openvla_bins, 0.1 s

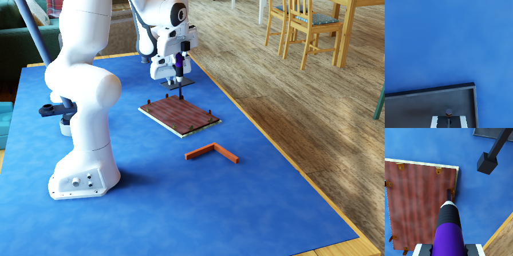R -56 -294 1661, 1 87 50, 72 -35 60, 31. L -100 -225 1909, 2 87 49, -89 24 -39, 2. Camera 758, -2 -87 -49

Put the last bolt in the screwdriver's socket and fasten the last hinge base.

128 128 128 128 128 128 1 128 128 129 129 141 135 1
